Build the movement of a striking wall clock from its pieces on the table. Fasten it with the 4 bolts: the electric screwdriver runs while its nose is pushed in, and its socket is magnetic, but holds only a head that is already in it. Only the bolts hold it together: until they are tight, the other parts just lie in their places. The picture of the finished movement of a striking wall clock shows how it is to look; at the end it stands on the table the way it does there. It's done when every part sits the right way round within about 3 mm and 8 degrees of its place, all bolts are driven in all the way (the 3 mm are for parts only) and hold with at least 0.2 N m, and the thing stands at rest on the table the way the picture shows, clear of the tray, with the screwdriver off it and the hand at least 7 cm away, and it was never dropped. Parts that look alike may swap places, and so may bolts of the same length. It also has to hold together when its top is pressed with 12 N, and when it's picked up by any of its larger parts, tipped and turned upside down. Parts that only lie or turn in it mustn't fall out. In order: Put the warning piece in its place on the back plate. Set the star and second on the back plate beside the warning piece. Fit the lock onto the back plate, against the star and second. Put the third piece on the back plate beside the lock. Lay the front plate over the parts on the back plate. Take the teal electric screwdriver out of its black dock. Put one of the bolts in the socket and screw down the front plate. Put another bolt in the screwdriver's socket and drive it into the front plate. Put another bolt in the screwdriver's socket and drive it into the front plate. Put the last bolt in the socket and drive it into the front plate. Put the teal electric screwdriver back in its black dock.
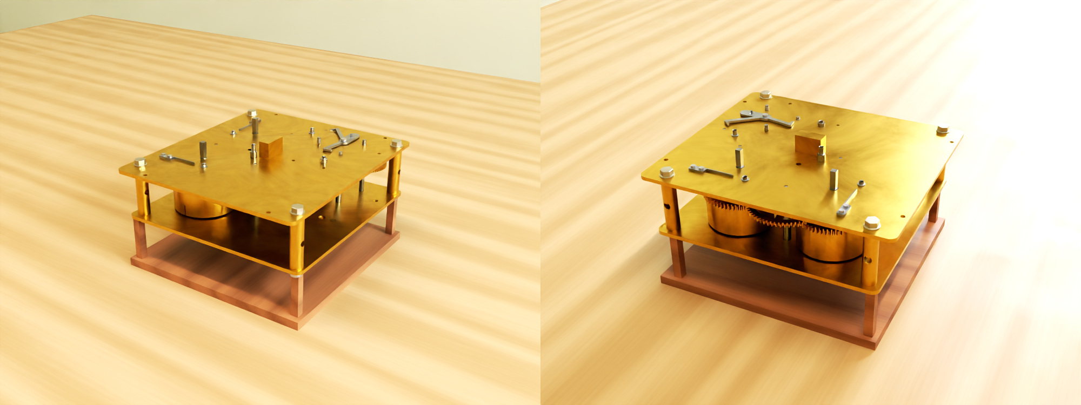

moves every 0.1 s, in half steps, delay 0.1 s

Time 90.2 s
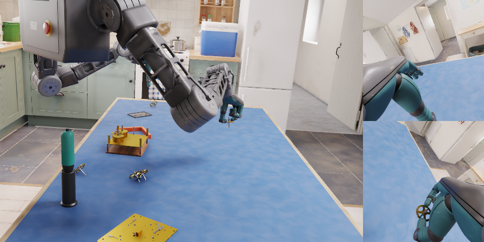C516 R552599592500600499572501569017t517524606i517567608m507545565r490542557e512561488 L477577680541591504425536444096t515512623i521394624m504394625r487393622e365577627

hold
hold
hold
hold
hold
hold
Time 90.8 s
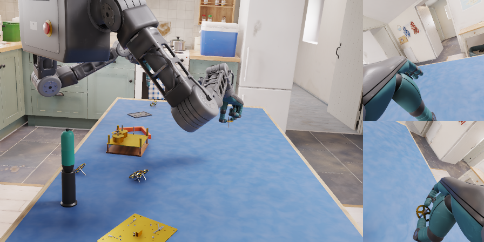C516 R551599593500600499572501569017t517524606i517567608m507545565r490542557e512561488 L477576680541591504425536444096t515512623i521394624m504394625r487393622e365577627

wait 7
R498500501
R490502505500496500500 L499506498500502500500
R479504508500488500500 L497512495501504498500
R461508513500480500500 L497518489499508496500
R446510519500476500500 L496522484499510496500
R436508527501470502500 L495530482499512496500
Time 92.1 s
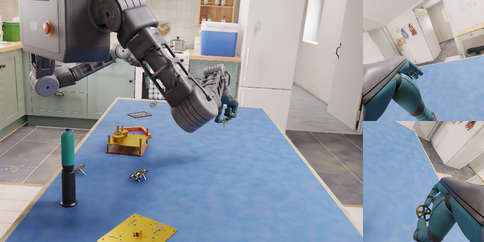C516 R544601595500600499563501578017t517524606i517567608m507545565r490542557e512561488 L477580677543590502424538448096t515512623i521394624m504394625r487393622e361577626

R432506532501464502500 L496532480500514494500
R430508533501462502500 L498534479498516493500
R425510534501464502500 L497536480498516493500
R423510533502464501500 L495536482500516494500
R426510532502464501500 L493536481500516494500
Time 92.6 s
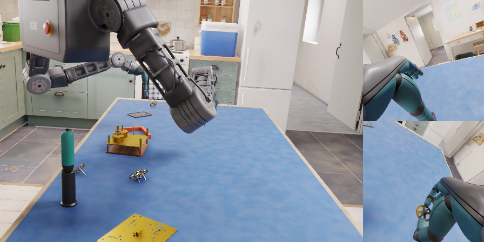C516 R525603604499600500534501594017t517524606i517567608m507545565r490542557e511563491 L476589672548588495419542459096t515512623i521394624m504394625r487393622e353575627

R428510533499464502500 L496536480498516493500
R428510533499464502500 L497536480498514493500
R428510533501462502500 L497534480498514493500
R426512532501462502500 L495534482499516496500
R427512535502464501500 L496534484499516496500
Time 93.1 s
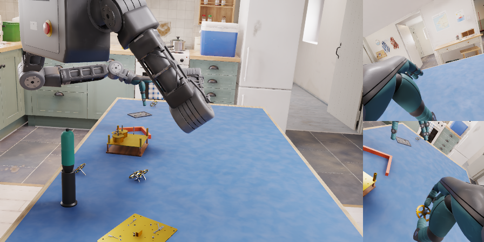C516 R507606612498600500505500600017t517524606i517567608m507545565r490542557e511564497 L475597667551585488417546468096t515512623i521394624m504394625r487393622e348572630

R427512535502464501500 L496534484500516494500e492490512
R426512532501464502500 L497536480498514493500
R426512530499464502500 L498536479498514493500
R424512530499464502500 L498536479498516493500
R424510532501464502500 L498536479500516494500
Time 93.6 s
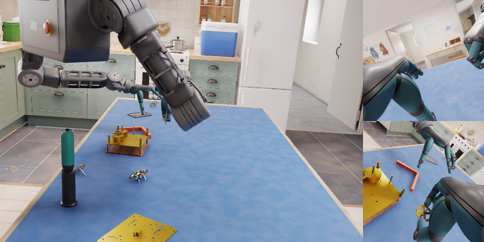C516 R488609620498600499472500596017t517524606i517567608m507545565r490542557e510566508 L474606662554582480416550479096t515512623i521394624m504394625r487393622e346570633

R424510530501464502500 L497536476500516494500
R429512529502464501500 L496536478500516494500
R435516529502468501500 L496534480498516493500
R447520524500472500500 L497534480498514493500
R464526516499480502500 L496534480499514496500
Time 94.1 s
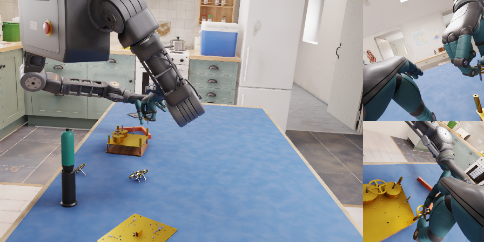C516 R469613628497600500443499582017t517524606i517567608m507545565r490542557e506568521 L474616656555578471417555491096t515512623i521394624m504394625r487393622e350573628

R478532510499488502500 L495534482499514496500
R490536505 L496530484499514496500
R495534503500498500500 L498524485499512496500
R499526502 L499518489499508498500
R501514502 L500512494501504498500
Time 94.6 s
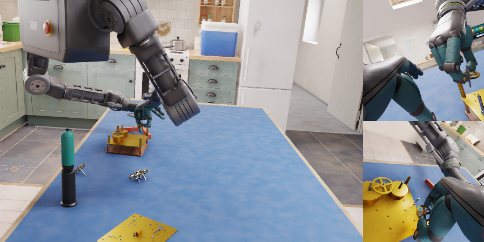C516 R465621630497600499437499577017t517524606i517567608m507545565r490542557e503569526 L473623651555576465419559500096t515512623i521394624m504394625r487393622e355576625

L499506498500502500500
hold
R500500500
hold
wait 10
R500502500499500504500
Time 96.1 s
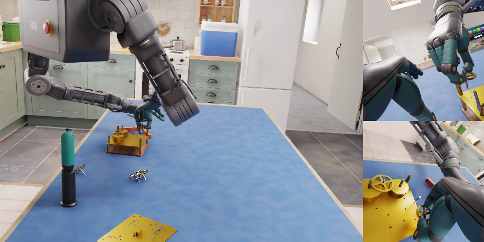C516 R465622630497600499437499578017t517524606i517567608m507545565r490542557e503569526 L472624650555575464419559501096t515512623i521394624m504394625r487393622e356576625

R498504499496500507500
R498506499493500508500
R499508502493500510500
R499508502493500510500
R500510500
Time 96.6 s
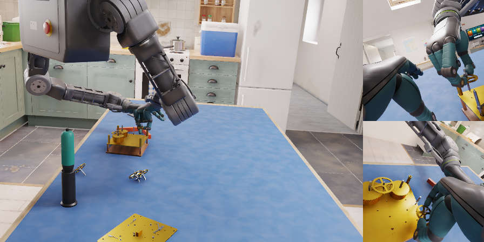C516 R464624630490599494437498578017t517524606i517567608m507545565r490542557e502569528 L472624650555575464419559501096t515512623i521394624m504394625r487393622e356576625

R500510500
R500510500499500502500
R502508501
R502506501
hold
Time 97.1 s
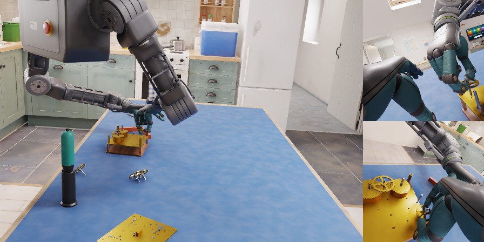C516 R465626630487599493437497578017t517524606i517567608m507545565r490542557e501569529 L472624650555575464419559501096t515512623i521394624m504394625r487393622e356576625

hold
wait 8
R502502499
hold
R502502501
R500502500
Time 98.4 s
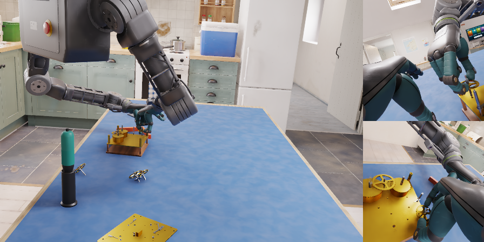C516 R465626630487599493437498578017t517524606i517567608m507545565r490542557e501569529 L472624650555575464419559501096t515512623i521394624m504394625r487393622e356576625

R500502500
hold
R502500501
hold
hold
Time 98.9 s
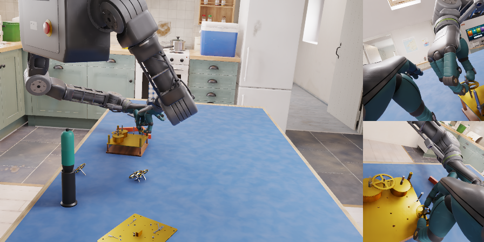C516 R465627630487599493437497578017t517524606i517567608m507545565r490542557e501569529 L472624650555575464419559501096t515512623i521394624m504394625r487393622e356576625

R499502502
R498500499
hold
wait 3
R500502500
hold
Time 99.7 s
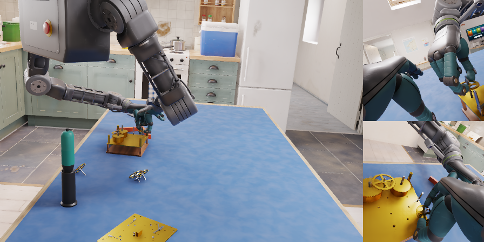C516 R465627630487599493437497578017t517524606i517567608m507545565r490542557e501569529 L472624650555575464419559501096t515512623i521394624m504394625r487393622e356576625

hold
hold
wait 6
R501500502
R501500502498500501500
R501500502495500503500
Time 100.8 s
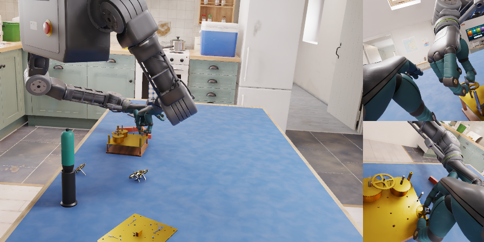C516 R465627630487599493437498578017t517524606i517567608m507545565r490542557e501569529 L472624650555575464419559501096t515512623i521394624m504394625r487393622e356576625

R501500502493500502500
R501502502493500502500
R499502502495500503500
hold
R500500500
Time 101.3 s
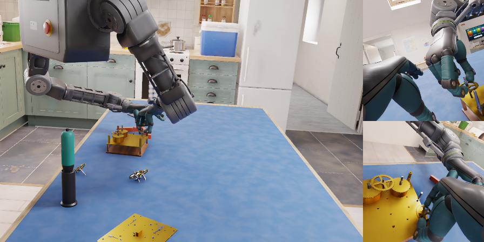C516 R465627630485598488437500578017t517524606i517567608m507545565r490542557e501569531 L472624650555575464419559501096t515512623i521394624m504394625r487393622e356576625

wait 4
Ri500497499m500499501r500500501
Rt500499500i500501500m500499505r500499505
Rt499497500i499505500m500500506r500500506
Rt499496500i499506500m500500506r500499506
Ri499506500m500500505r500499505
Rt500499500
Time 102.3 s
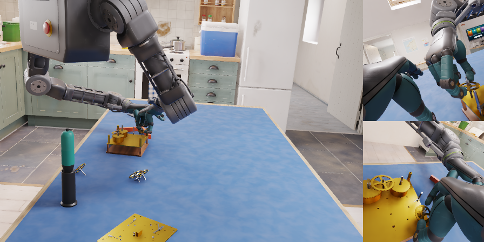C516 R465627630485598488437500578023t516521606i517572608m507544571r490541564e501569531 L472624650555575464419559501096t515512623i521394624m504394625r487393622e356576625

Ri500501500
hold
Ri500499500
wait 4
R500498500
R500496500
R500492500498500499500
R502484501
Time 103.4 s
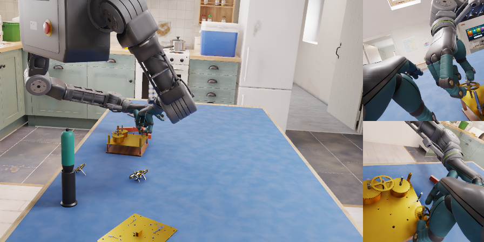C516 R465627630485598488437500578023t517520606i516573608m507544574r490540566e501569531 L472624650555575464419559501096t515512623i521394624m504394625r487393622e356576625

R500476500
R500472500
R500470500
R502470501
R500478500
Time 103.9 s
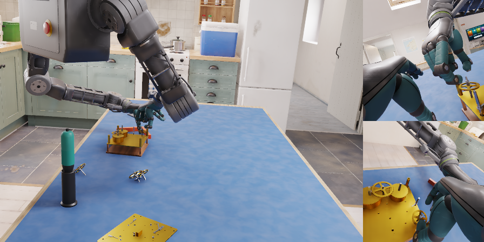C516 R465621630485598487437501578023t517520606i516573608m507544574r490540566e503568532 L472624650555575464419559501096t515512623i521394624m504394625r487393622e356576625

R501486498
hold
R500498500
hold
hold
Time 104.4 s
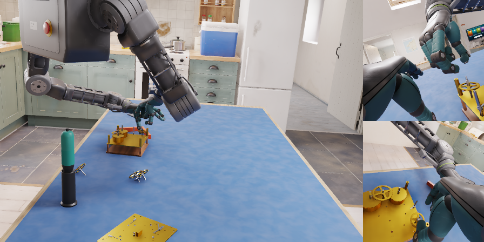C516 R465617630485598487437501578023t517520606i516573608m507544574r490540566e504567531 L472624650555575464419559501096t515512623i521394624m504394625r487393622e356576625

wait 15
Rt500501500i500499500
Rt501512500i502488500
hold
Rt501510500i502489500
Rt500505500i500495500
Rt500503500
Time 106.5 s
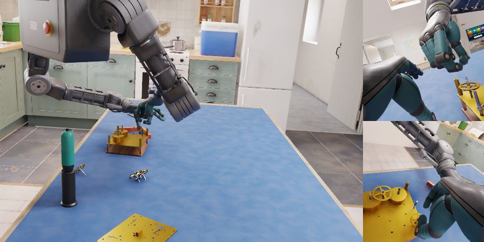C516 R465617630485598487437501578007t518531606i518562608m507544574r490540566e504567531 L472624650555575464419559501096t515512623i521394624m504394625r487393622e356576625

Rt500497500i500497499
Rt501503496i502490495m500500498r500500498
Rt501511493i503485491m500500497r500500497
Rt501513493m500500497r500500497
Rt499498503i498508505m499500502r500500502
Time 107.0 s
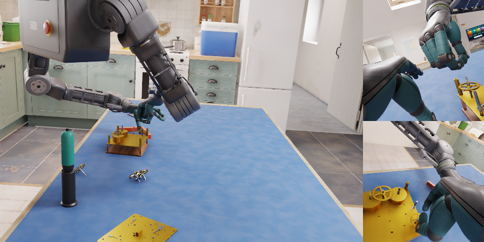C516 R465617630485598487437501578000t518538603i520550603m507544571r490540564e504567531 L472624650555575464419559501096t515512623i521394624m504394625r487393622e356576625

Ri498509505
Rm500500503
hold
hold
hold
hold
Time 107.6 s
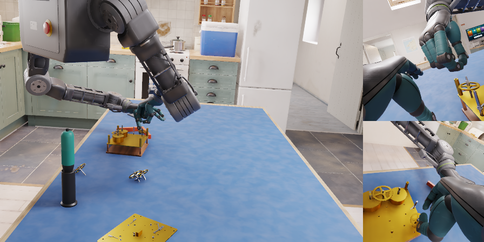C516 R465617630485598487437501578002t517535606i518559608m506544574r490540566e504567531 L472624650555575464419559501096t515512623i521394624m504394625r487393622e356576625

hold
R500500500502498499500
R500500500506498495500
R501500498509494492500
R499498498512492489500
R501500498513492485500
R501506498513492485500
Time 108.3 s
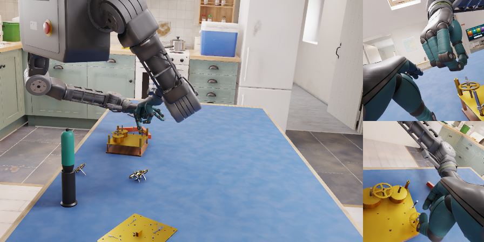C516 R465617630491599492434500575002t517535606i518559608m506544574r490540566e504567530 L472624650555575464419559501096t515512623i521394624m504394625r487393622e356576625

R501510498510492488500
R501510498506494493500
R500508500
R500508500502500499500
R498504499
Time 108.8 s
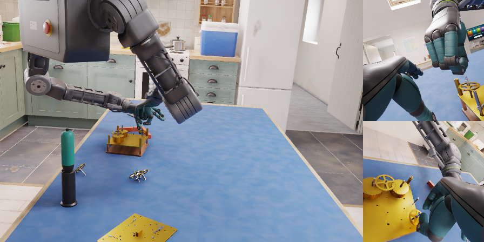C516 R466619630500600500430500571002t517535606i518559608m506544574r490540566e505567528 L472624650555575464419559501096t515512623i521394624m504394625r487393622e356576625

hold
hold
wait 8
R500502500
R502504501
R500508500
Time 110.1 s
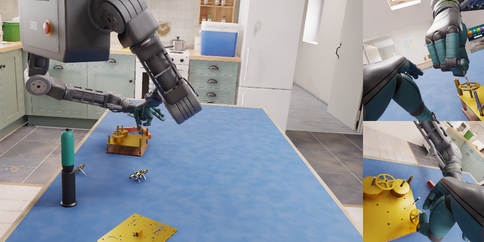C516 R466620630500600500430500572002t517535606i518559608m506544574r490540566e504568528 L472624650555575464419559501096t515512623i521394624m504394625r487393622e356576625

R499510502
R500510500
R502508501
R502508501
R500504500
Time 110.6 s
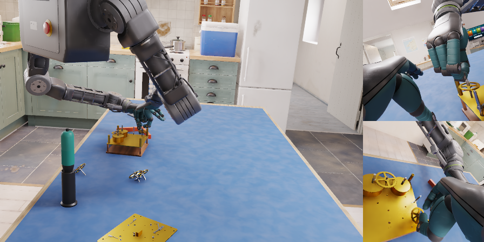C516 R466622630500600500430500572002t517535606i518559608m506544574r490540566e504568528 L472624650555575464419559501096t515512623i521394624m504394625r487393622e356576625

hold
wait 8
Rt500505500i500495500
hold
Ri500495500
Ri500495500
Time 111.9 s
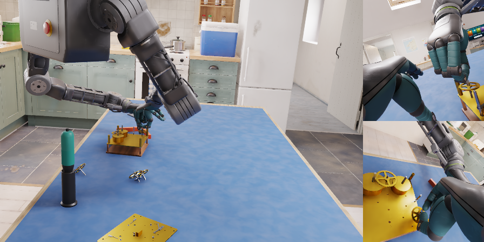C516 R466623630500600500430500572000t517538606i519556608m507544574r490540566e504568528 L472624650555575464419559501096t515512623i521394624m504394625r487393622e356576625

Rt500502500
Rt500503500i500497499
Rt500499500
Rt501502498i501497497m500500499r500500499
R500502500t501503497i501495497m500500497r500500497
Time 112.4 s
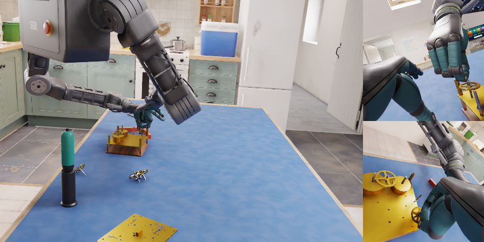C516 R466623630500600500430500572000t517540607i519552608m507544574r490540566e504568528 L472624650555575464419559501096t515512623i521394624m504394625r487393622e356576625

Ri501496498
Rm500500497r500500497
Rm500500497r500500497
Rm500500497
Rm500500497r500500497
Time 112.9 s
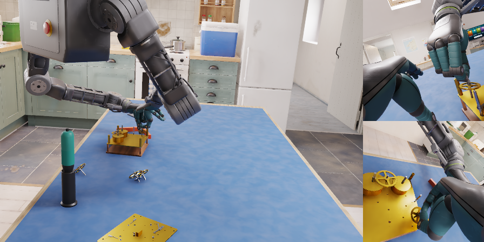C516 R466623630500600500430500572000t518539606i520551608m507544569r490541562e504568528 L472624650555575464419559501096t515512623i521394624m504394625r487393622e356576625

Rm500500497r500500497
R500500500m500500497
R499500502r500501498
R499500504m500501498
R500500506r500501499
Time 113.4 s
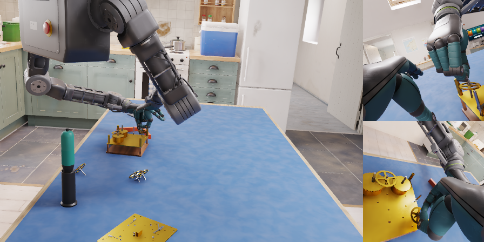C516 R466623631500600500430500572000t518539606i520551608m507544565r490541558e504568528 L472624650555575464419559501096t515512623i521394624m504394625r487393622e356576625

Rr500501499
R501500504
R501500504
R501500504
Rt500505497
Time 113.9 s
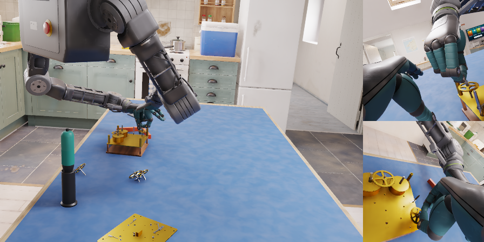C516 R466623632500600500430500572000t518539606i520551608m507545564r490542557e503568529 L472624650555575464419559501096t515512623i521394624m504394625r487393622e356576625

R499500502
hold
hold
hold
hold
hold
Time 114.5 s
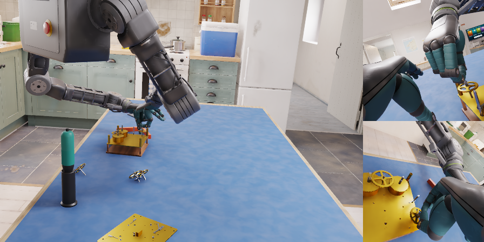C516 R466623632500600500430500572000t518539606i520551608m507545564r490542557e503568530 L472624650555575464419559501096t515512623i521394624m504394625r487393622e356576625

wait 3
Rt500503499i500498499
Rt500501500i500499500
Rt500498500i500502500
Rt500497500i500503500
Ri500505500m500500501r500500501
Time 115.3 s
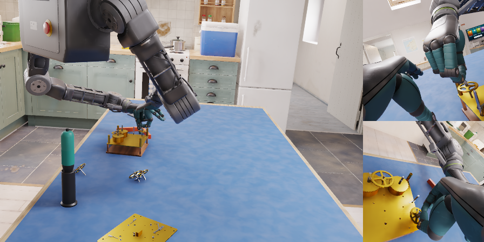C516 R466623632500600500430500572000t517538606i519552608m507545564r490542557e503568530 L472624650555575464419559501096t515512623i521394624m504394625r487393622e356576625

Rt501500500i499504500m500499505r500499504
Rt500501500m500499507r500499505
Rm500499507r500499506
Rm500500502r500499505
Rm499500502
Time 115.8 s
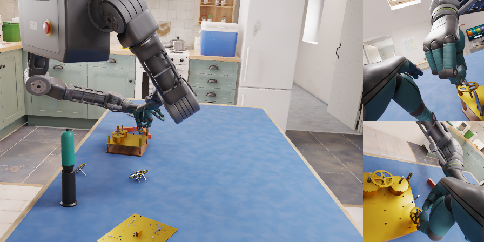C516 R466623632500600500430500572000t518537606i519557608m507544572r490541563e503568530 L472624650555575464419559501096t515512623i521394624m504394625r487393622e356576625

Rt500497500i500502500m499500502
Rr500500501
Rm500500502
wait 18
R500498500
R500494500
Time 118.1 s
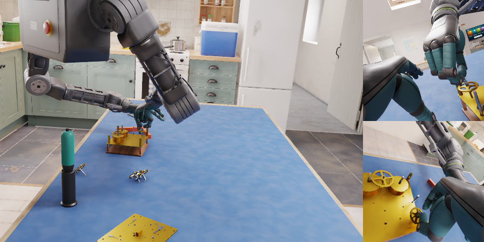C516 R466623632500600500430500572001t517535606i519559608m506544574r490540566e503568530 L472624650555575464419559501096t515512623i521394624m504394625r487393622e356576625

R500490500
R500484500
R500478500
R500474500
R500476500
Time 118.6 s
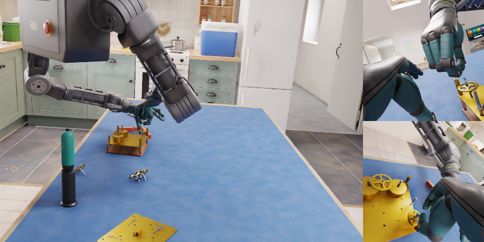C516 R466619632500600501430500572001t517535606i519559608m506544574r490540566e504567529 L472624650555575464419559501096t515512623i521394624m504394625r487393622e356576625

R500480500
R499488502
hold
hold
hold
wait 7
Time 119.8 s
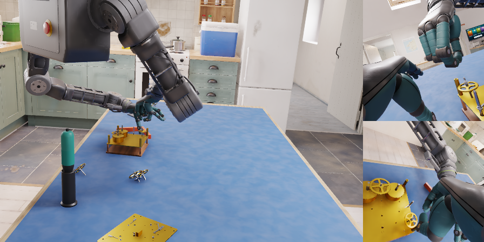C516 R466615632500600500430500572001t517535606i519559608m506544574r490540566e505567530 L472624650555575464419559501096t515512623i521394624m504394625r487393622e356576625

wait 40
R500494500
R500482500
R506468502500504500500
R512454503501508502500
R521444506503516505500
R531438507504522507500
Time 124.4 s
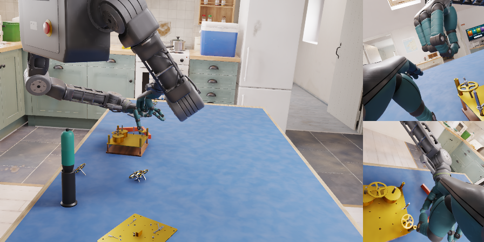C516 R467609633499600501432499574001t517535606i519559608m506544574r490540566e506566530 L472624650555575464419559501096t515512623i521394624m504394625r487393622e356576625

R541440508506528508500
R550444509508532509500
R555452506508534509500
R558460503508534509500
R559464499508534509500
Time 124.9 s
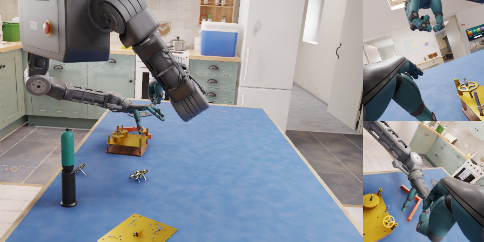C516 R479593635493599508456489589001t517535606i519559608m506544574r490540566e510565523 L472624650555575464419559501096t515512623i521394624m504394625r487393622e356576625

R564464496508534509500
R567466491508534509500
R567468486508534507500
R568470483507534506500
R569474479507534506500
